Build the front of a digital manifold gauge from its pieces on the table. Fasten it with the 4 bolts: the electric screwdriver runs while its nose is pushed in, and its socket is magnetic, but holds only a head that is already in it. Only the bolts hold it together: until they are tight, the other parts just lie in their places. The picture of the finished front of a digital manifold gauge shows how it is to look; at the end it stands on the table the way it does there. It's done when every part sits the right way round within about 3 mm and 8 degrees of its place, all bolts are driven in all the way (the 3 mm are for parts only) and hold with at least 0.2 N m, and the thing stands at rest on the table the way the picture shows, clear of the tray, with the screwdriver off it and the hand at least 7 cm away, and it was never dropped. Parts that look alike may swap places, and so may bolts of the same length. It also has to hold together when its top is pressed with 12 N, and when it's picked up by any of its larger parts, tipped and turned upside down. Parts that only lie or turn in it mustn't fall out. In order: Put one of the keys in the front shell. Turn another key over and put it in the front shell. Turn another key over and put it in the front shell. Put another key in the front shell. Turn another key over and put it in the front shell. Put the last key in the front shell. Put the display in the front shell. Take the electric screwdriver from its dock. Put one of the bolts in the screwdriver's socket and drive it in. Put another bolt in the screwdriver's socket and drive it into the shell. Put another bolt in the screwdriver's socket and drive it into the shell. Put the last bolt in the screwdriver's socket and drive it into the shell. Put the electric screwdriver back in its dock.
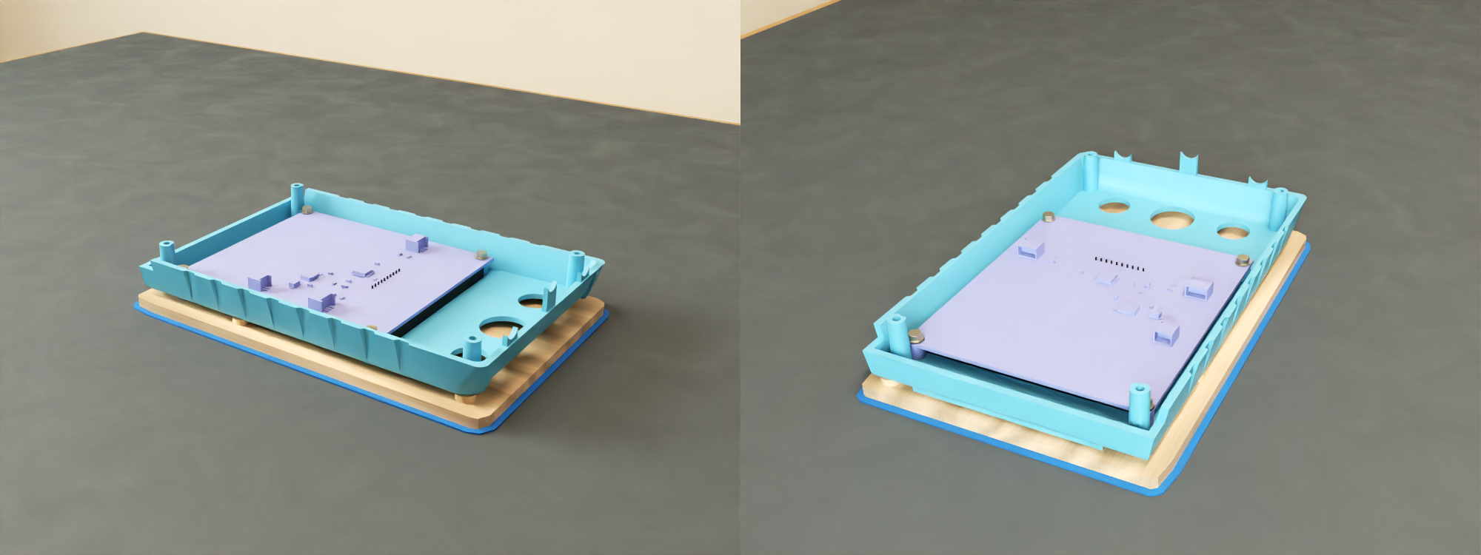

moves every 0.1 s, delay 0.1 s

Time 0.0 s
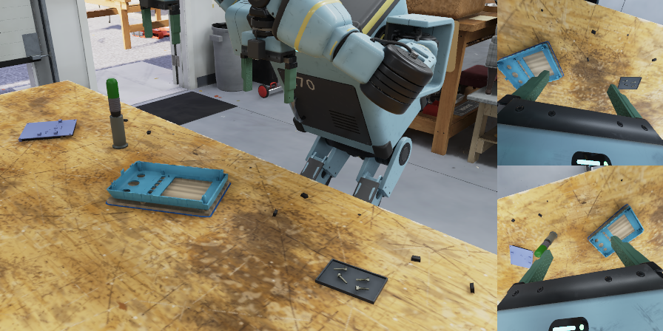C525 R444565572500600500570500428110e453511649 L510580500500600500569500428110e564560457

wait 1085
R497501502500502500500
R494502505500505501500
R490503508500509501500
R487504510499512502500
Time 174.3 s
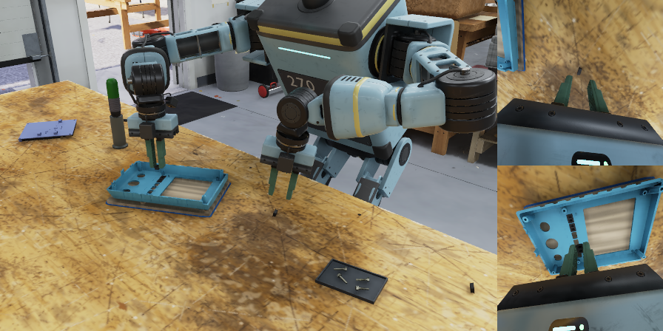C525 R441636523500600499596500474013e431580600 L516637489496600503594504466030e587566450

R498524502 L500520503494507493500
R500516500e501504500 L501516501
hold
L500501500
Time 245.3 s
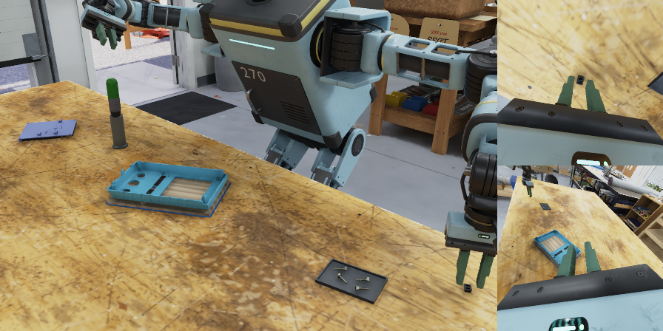C525 R410566568530534411424453456018e410565690 L598646422500600500405500531019e624568491

L499507500
L500506500
hold
hold
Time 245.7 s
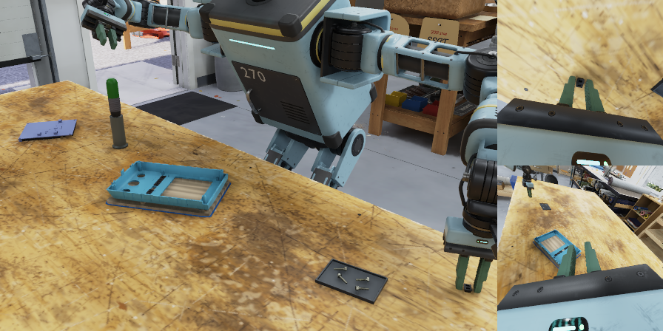C525 R410566568530534411424453456018e410565690 L598648422500600500405500531019e623568491

L500500500500500500480
hold
hold
hold
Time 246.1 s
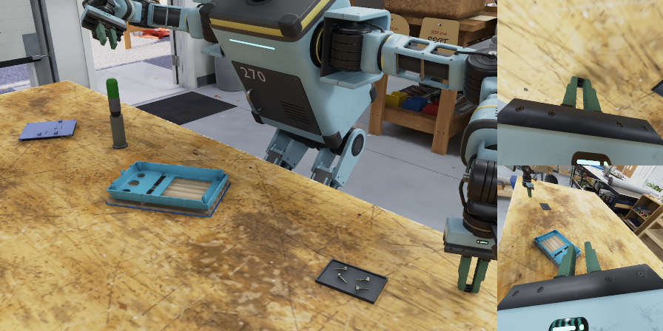C525 R410566568530534411424453456018e410565690 L598648422500600500405500531012e623568491

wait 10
L500499500
L500491500
L499480500
L491475505
L479477513
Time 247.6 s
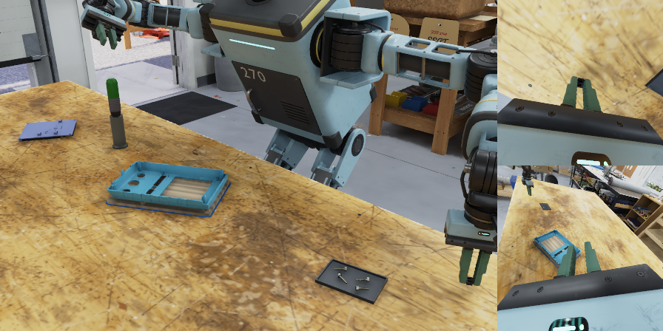C525 R410566568530534411424453456018e410565690 L596641423499600500405500531012e625568492

L468483520
L461490524
L456495526501499500500
L453498527e495503495
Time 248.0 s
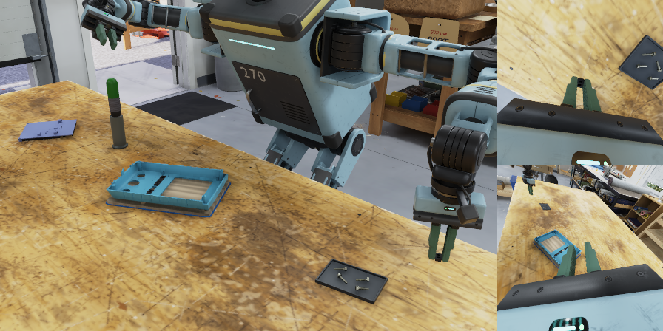C525 R410566568530534411424453456018e410565690 L578636434500600500405500530012e626567493

L453499528
L453497528
L453497528
L453498528500499500500
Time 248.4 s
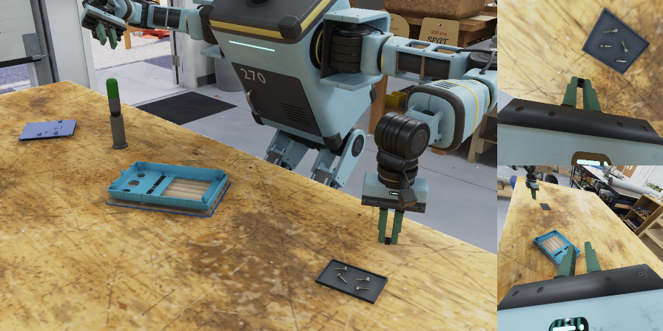C525 R410566568530534411424453456018e410566690 L560635445500600500405500530012e622568489

L453498527
L454498528e477496481
L454498528
L453498528e469495479
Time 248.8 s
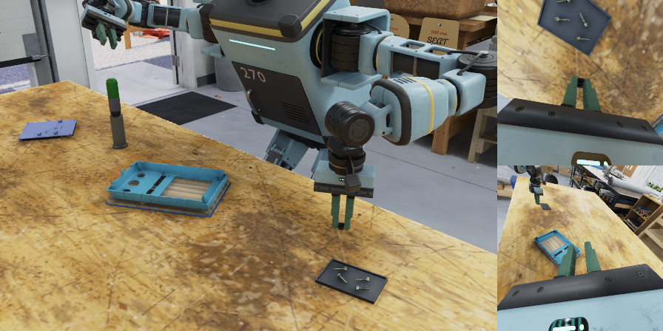C525 R410566568530534411424453456018e410564690 L537634459501600500404501529012e612567481

L454500529
L453497529500499501500e463495480
L454498529
L454496528
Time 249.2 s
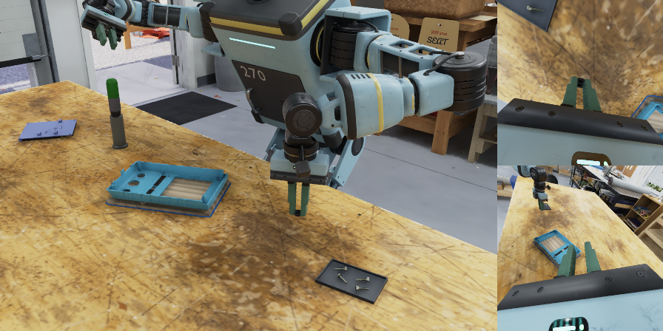C525 R410566568530534411424453456018e410564690 L517633471500600499404500528012e595565472

L454498528
L453498528e449496488
L453498528
L453497528500499500500
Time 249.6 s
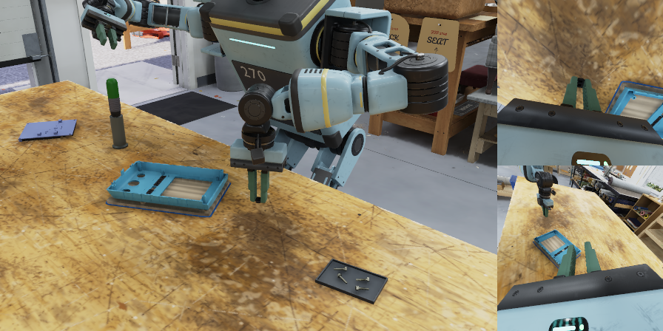C525 R410566568530534411424453456018e410564690 L496632483500600499404501528012e573564467

L453498528
L453497528e446497502
L453497528
L453497528
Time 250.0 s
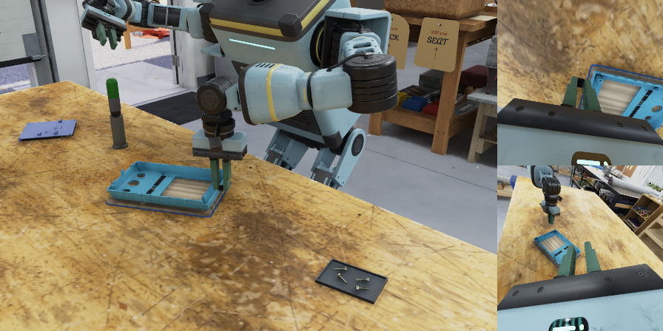C525 R410566568531534411424453456018e410565690 L479631494501600500404501527012e549564468

L453497528
L453499528
L453499528500499501500e452499520
L454499528
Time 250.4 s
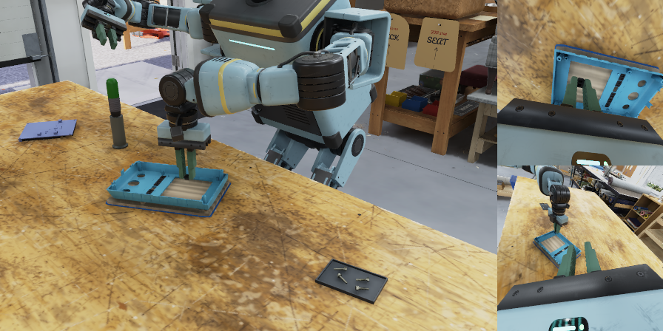C525 R410566568530534411424453456018e410565690 L458630506501600500404501527012e527564475

L457501526
L460505524
L470513518
L481522512
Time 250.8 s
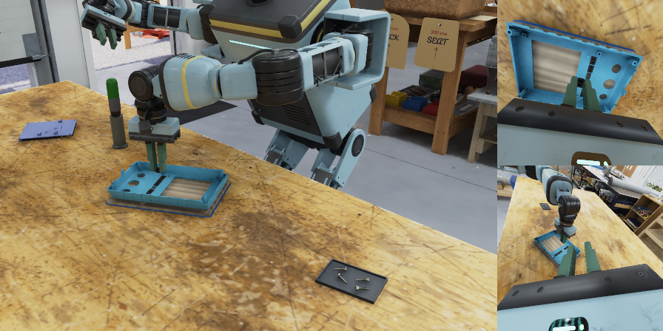C525 R410566568530534411424453456018e410565690 L440634517501600500404501526012e511567486

L491525505
L497523501
L500515500
hold
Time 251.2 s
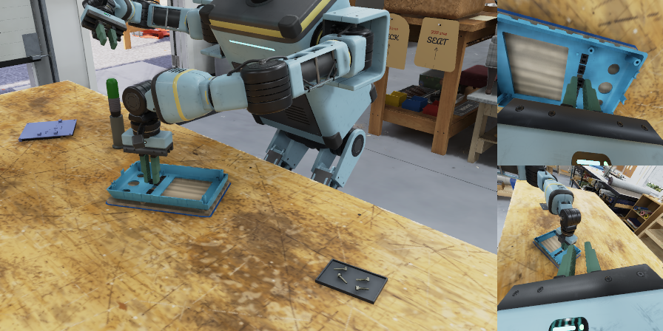C525 R410566568530534411424453456018e410565690 L439642518500600500404500526012e508572488

hold
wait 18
L500501500
L500504500
L501505500
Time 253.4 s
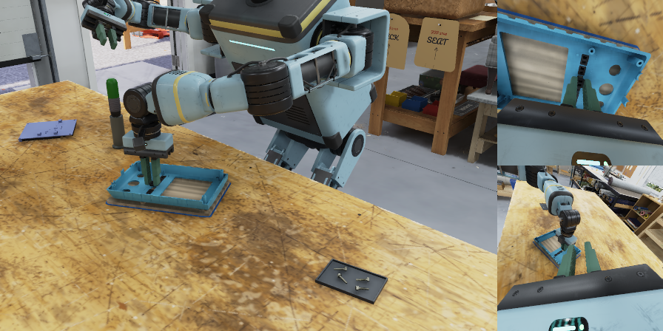C525 R410566568530534411424453456018e410565690 L439643518500600500404500526012e508572488

L501504500
L500503500500499500500
L500503500
L500503500
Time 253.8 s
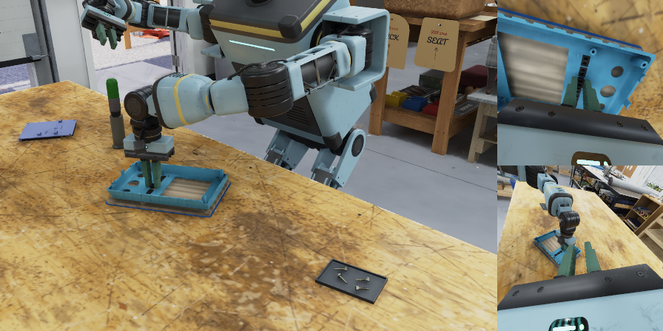C525 R410566568530534411424453456018e410565690 L439644518500600500403500526012e508573488

L500503499
L500502499
L500500500
hold
hold
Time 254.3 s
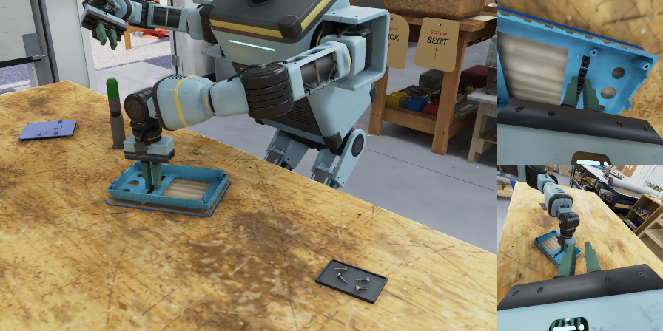C525 R410566568530534411424453456018e410565690 L439645518500600500403500526012e508574488

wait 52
L500500500500500500514
L500500500500500500505
R499501500500500500504
R491508504504502500500 L498493501
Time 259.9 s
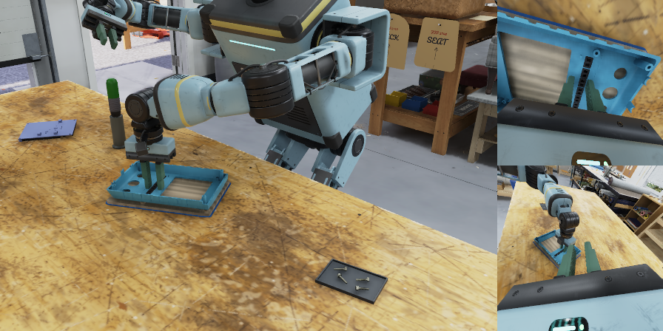C525 R410566568530534411424453456018e410565690 L440645518500600500403500526017e508574488

R483516509508504500507 L500482500
R476524514513506500500 L504476496
R469531518516507500506 L510475493
R464534520518508500500 L518477486
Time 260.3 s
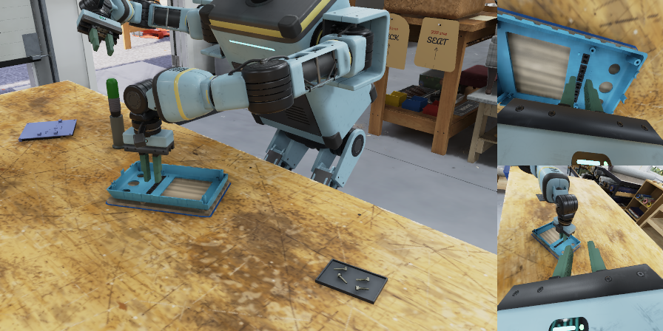C525 R400576574523549416420461455035e411565691 L441636517500600500403500526017e511569486

R463535521519509500507 L525482481
R463535521520509500500 L530486476
R463535521520509500507 L533488474
R463535522519509501500 L533490475
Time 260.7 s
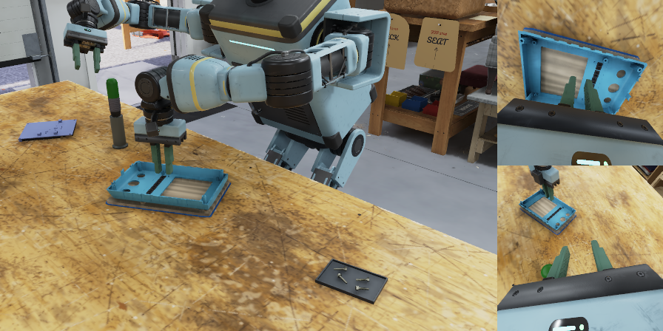C525 R386589582515569429415473456048e409566689 L452630508500600500403500526017e524565477

R463535522519509501506 L532491477
R463534523519508500500 L526494482
R462533523520508500507 L517496487
R462534524520509501500e489501482 L509497493
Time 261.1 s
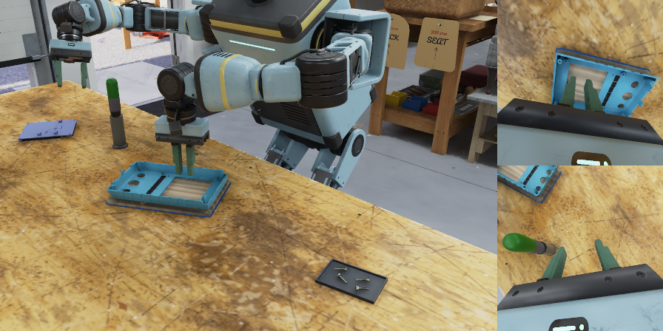C525 R368606593506588453409486462062e405568683 L465626499500600500403500526017e536563471

R463534524519509501506
R463532523519509501500
R464533522519509500506
R467532520518508501500
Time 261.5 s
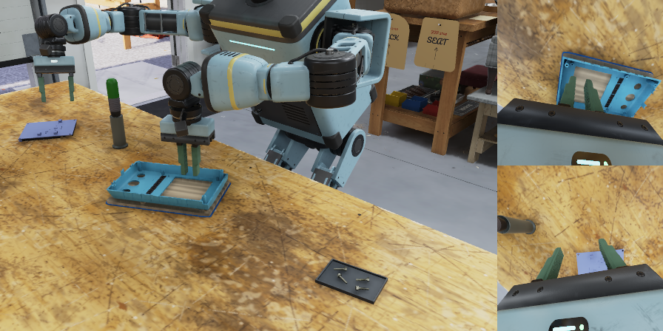C525 R354618603502597475405494470073e400570674 L466625498500600500403500526017e537563471

R470532519516507501500
R475530515513505501500
R482529511510504501500
R489526505
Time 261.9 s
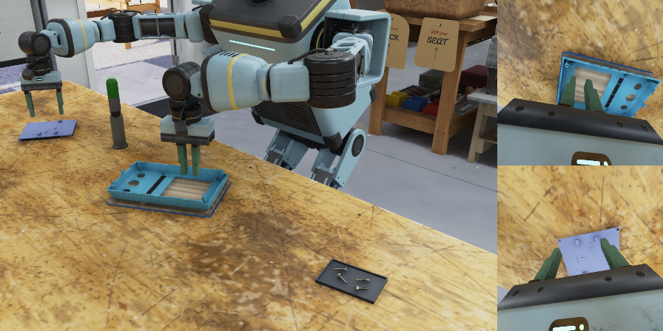C525 R342632610501600497402500479074e397573664 L465626498500600500403500526017e537563471

R496522501502501501505
R500513500
hold
R500500500499500500497
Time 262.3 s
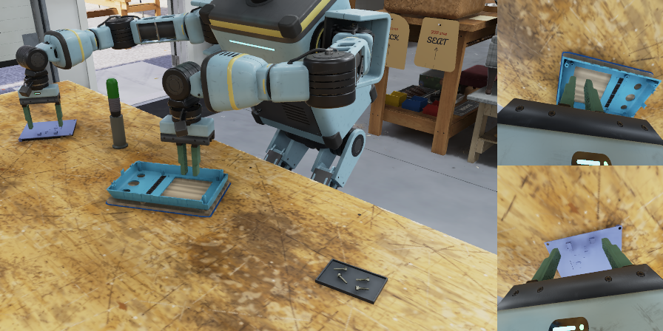C525 R340639611500600501402500481079e397576662 L465626498500600500403500526017e537563471

Re500496500
hold
hold
hold
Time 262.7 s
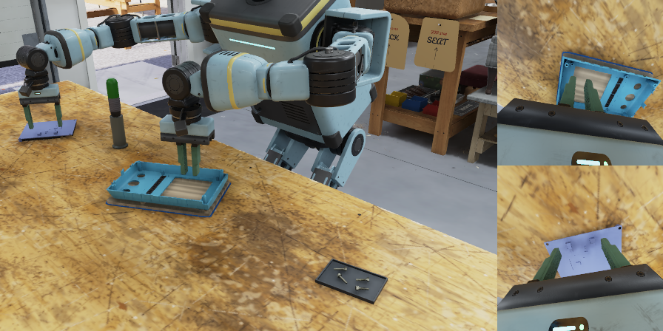C525 R340639611500600500402500481076e397575662 L465626498500600500403500526017e537563471

hold
hold
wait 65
R500500500500500500496
R500502499
